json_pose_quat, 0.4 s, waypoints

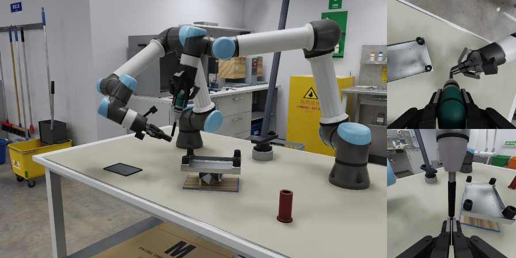R 454 -207 158, -63 62 -47, 70 71 0, 2. L 414 -163 308, 16 -18 -97, 30 -93 22, 35. Camera 1437 778 503, -74 -63 -22, -65 76 0
{"right": {"position": [0.454, -0.207, 0.158], "rotation": [0.476, -0.327, -0.792, -0.196], "gripper": 0.002}, "left": {"position": [0.414, -0.163, 0.308], "rotation": [0.101, 0.980, 0.158, 0.064], "gripper": 0.035}}

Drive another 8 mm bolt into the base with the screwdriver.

{"right": {"rotation": [0.477, -0.327, -0.792, -0.196], "gripper": 0.000}, "left": {"position": [0.414, -0.163, 0.306], "rotation": [0.106, 0.948, 0.298, 0.048], "gripper": 0.025}}
